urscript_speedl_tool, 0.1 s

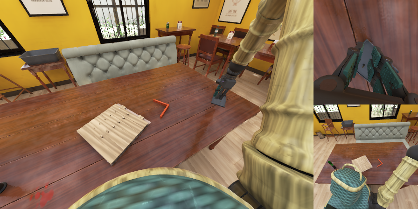R 447 479 594, -9 100 0, 3 1 100, 20. Base. Camera 550, 0 69 72, 100 0 0

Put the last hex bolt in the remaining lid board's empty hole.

speedl(in_tool([-0.072, 0.022, 0.113, 0.01, -0.15, 0.03]), a=5)
rq_move(209)
set_base([0.000, 0.000, 0.00])
